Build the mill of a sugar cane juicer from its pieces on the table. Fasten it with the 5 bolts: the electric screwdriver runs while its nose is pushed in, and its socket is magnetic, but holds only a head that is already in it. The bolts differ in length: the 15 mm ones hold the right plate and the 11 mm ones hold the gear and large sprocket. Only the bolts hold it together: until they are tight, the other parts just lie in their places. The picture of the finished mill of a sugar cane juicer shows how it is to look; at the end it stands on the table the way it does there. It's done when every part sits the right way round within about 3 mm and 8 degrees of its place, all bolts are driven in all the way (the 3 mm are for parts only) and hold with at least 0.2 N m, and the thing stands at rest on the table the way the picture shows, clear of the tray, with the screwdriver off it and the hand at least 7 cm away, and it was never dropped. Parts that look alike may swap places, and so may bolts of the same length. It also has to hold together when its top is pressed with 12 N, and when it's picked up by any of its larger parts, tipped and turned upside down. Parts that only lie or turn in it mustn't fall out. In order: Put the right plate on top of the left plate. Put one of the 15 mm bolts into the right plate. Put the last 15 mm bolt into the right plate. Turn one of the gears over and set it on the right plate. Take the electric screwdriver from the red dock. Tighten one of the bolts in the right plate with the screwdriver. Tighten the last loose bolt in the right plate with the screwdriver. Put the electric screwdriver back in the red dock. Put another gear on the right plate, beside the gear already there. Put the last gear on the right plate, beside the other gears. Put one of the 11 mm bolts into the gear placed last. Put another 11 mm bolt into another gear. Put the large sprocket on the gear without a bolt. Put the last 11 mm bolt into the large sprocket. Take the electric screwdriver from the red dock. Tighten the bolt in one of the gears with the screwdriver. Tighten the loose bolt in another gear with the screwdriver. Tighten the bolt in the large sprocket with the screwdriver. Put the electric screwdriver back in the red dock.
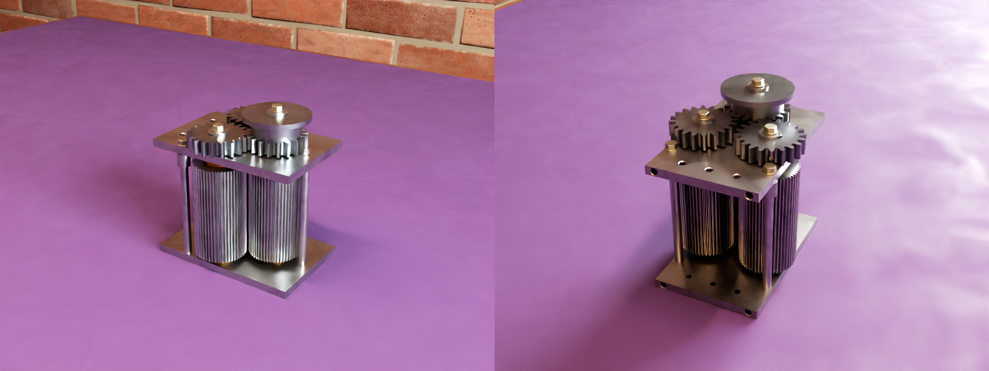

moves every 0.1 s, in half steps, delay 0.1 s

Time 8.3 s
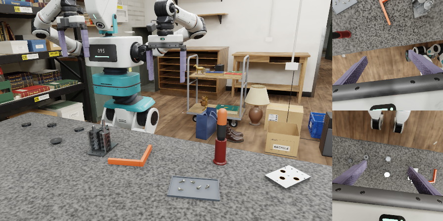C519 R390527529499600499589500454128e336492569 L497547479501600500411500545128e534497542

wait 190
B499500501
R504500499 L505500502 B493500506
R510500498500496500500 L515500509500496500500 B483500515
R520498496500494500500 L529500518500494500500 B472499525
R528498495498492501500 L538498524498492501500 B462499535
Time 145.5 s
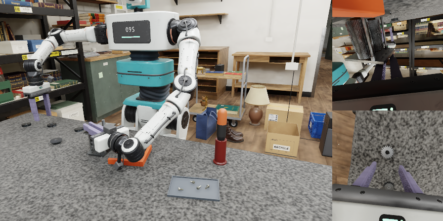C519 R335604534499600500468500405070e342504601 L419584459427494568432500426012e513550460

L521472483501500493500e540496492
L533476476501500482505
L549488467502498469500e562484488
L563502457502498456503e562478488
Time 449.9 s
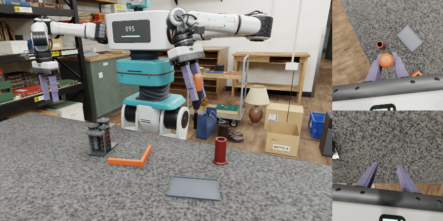C519 R367573505501600501418500557060e339489573 L522554436524595478427503431031e579499466

Re499506503 L397492522504540505500
L395488523502542506500e436480453
L398496526501542504500
L401494521500542504500
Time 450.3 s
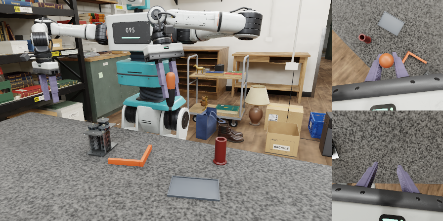C519 R367573505501600501418500557060e339491573 L499553441514596475410502457031e565497454

L401494521500542504500
L401492521500540504500
L399490523497540503500
L399492523495542504500e420488478
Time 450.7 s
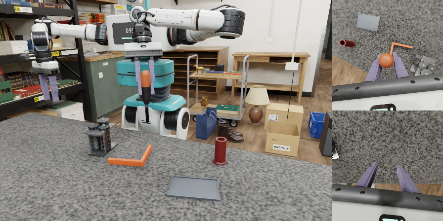C519 R367573505500600501418500557060e339491574 L477552446504596472401500487031e548495446

L399492523494542502500
L399490523494542502500
L399492523493540503500
L404492524490540502500
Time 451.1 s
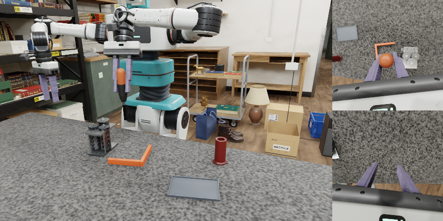C519 R367573505501600501418500557060e339490573 L455550450493595469402499519031e529493442

L414494522492536501500e432490504
L427494517492528501500
L450502509494520502500
L470508506496512501500
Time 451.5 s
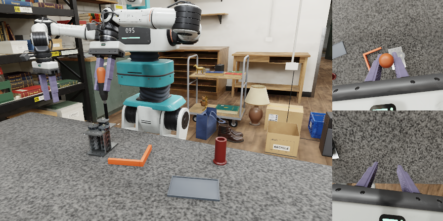C519 R366573505501600501418500557060e339491574 L437549455485593465409501543031e513492442

L488508503
hold
hold
hold
hold
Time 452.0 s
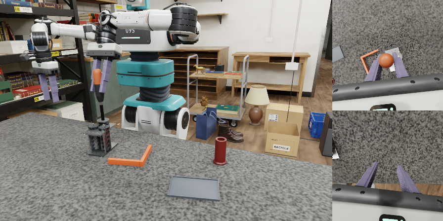C519 R367573505501600501418500557060e339491574 L434551455483592465411501546031e511493443

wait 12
L500500500
L499504503
L499506503502502499500
L501508502
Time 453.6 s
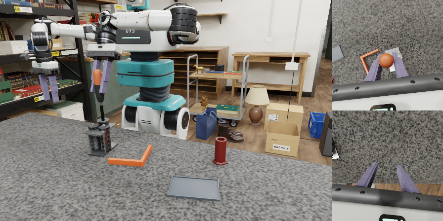C519 R367573505501600501418500557060e339491574 L434552455483592465411501546031e510493443

L501510502
L501510502
L500510500
L500508500
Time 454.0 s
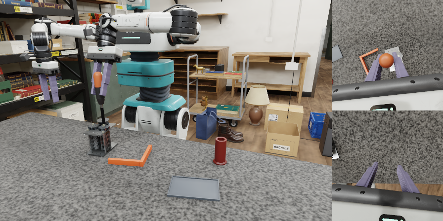C519 R367573505501600501418500557060e339491574 L434554455483592466411501546031e511494442

L500508500
hold
L499500498
L500500500
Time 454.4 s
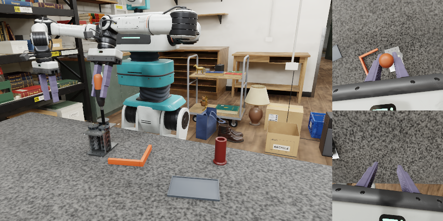C519 R367573505501600501418500557060e339491574 L434556455483592466411501546031e511495442

hold
L501502502
L499502503
hold
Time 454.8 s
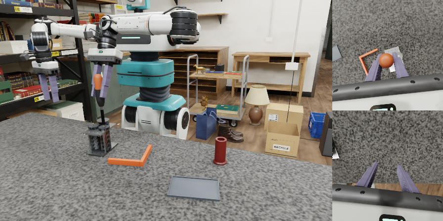C519 R367573505501600501418500557060e339491574 L434556455483592466411501546031e511495442

L498504501
L500506500
L500508500
L500510500
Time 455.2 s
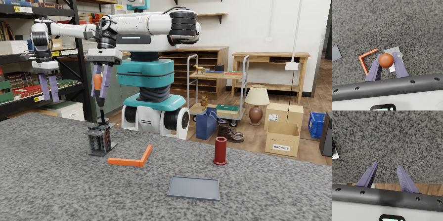C519 R367573505501600501418500557060e339491574 L434556455483592466411501546031e510496442

L500510500
L502512499
hold
L502510499
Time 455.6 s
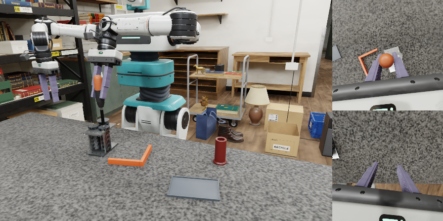C519 R367573505501600501418500557060e339491574 L434557455483592466411501546031e510496442

hold
L500508500
hold
hold
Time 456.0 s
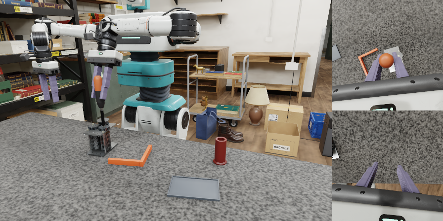C519 R367573505501600501418500557060e339491574 L434557455483592466411501546031e510496442

hold
hold
L500508500
hold
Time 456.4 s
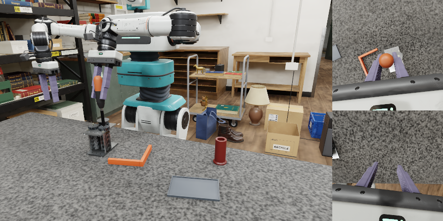C519 R367573505501600501418500557060e339491574 L434557455483592466411501546031e510496442

hold
hold
hold
L500508500
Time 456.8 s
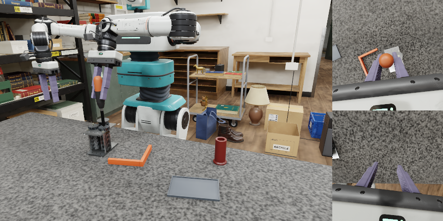C519 R367573505501600501418500557060e339491574 L434558455483592466411501546031e510496442

hold
hold
L502508499
hold
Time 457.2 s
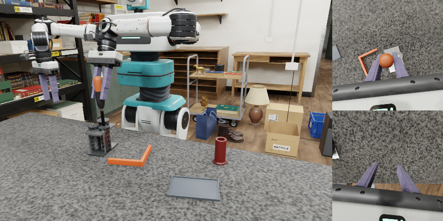C519 R367573505501600501418500557060e339491574 L434558455483592466411501546031e510497442

hold
L500508500
hold
L500508500
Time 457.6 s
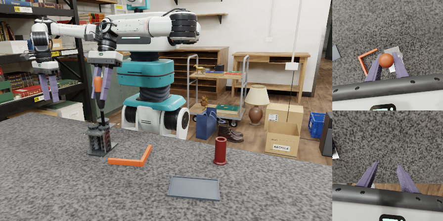C519 R367573505501600501418500557060e339491574 L434558455483592466411501546031e510497442

hold
L502508499
hold
hold
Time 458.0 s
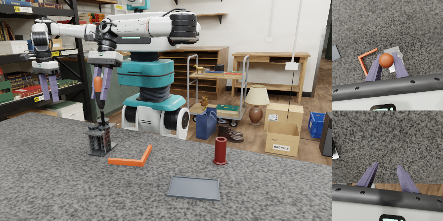C519 R367573505501600501418500557060e339491574 L434558455483592466411501546031e510497442

L499508498
hold
L500508500
hold
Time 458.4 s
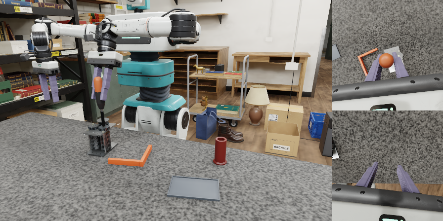C519 R367573505501600501418500557060e339491574 L434558455483592466411501546031e510497442

hold
L502510499
hold
hold
hold
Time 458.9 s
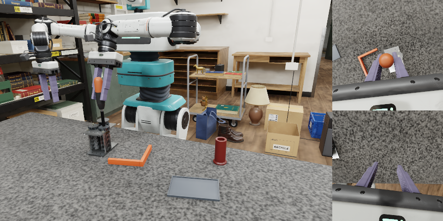C519 R367573505501600501418500557060e339491574 L434559455483592466411501546031e510497442

hold
hold
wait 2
L502506499
L500492500
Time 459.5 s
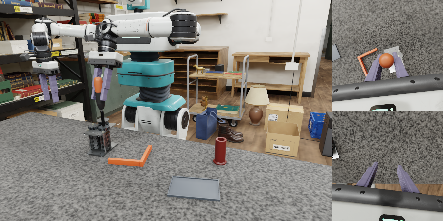C519 R367573505501600501418500557060e339491574 L434559455483592466411501546031e510497442

L498476501
L487470505e486478503
L476468510
L460480514
